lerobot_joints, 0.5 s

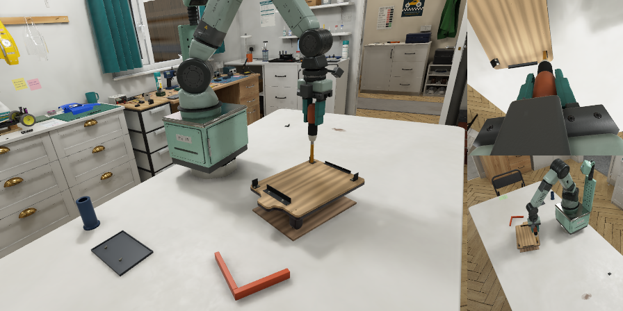R joints -35 26 -27 120 19 38 103, 395 56 237, 0 0 -100, -95 31 0, 34. Camera 717 -763 517, -57 71 -41, 80 59 -8
{"j1.pos": -34.6, "j2.pos": 26.1, "j3.pos": -27.1, "j4.pos": 119.9, "j5.pos": 18.9, "j6.pos": 37.8, "j7.pos": 103.2, "grip.pos": 36}

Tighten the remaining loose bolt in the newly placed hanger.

{"j1.pos": -34.1, "j2.pos": 26.5, "j3.pos": -26.6, "j4.pos": 120.0, "j5.pos": 19.5, "j6.pos": 37.3, "j7.pos": 102.5, "grip.pos": 26}
